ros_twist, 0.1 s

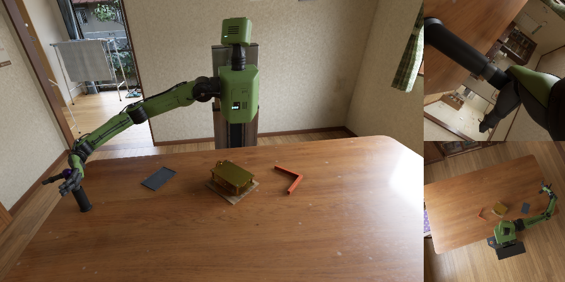R 490 -712 926, 87 -49 -3, 49 87 -5, 96, tips 16 -12 123, 21 103 125, 4 104 126, -13 105 122. Base. Camera 1103 -127 1440, -86 -1 -51, 2 100 -6

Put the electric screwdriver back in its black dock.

twist: {linear: {x: 0.000, y: 0.000, z: 0.000}, angular: {x: 0.00, y: 0.00, z: 0.00}}
gripper: {position: 0.096}
thumb: {thumb_x: 0.000, thumb_y: 0.000, thumb_z: 0.000}
index: {index_x: 0.000, index_y: 0.000, index_z: 0.000}
middle: {middle_x: 0.000, middle_y: 0.000, middle_z: 0.000}
ring: {ring_x: 0.000, ring_y: 0.000, ring_z: 0.000}
cmd_vel: {linear: {x: 0.000, y: 0.000}, angular: {z: 0.00}}
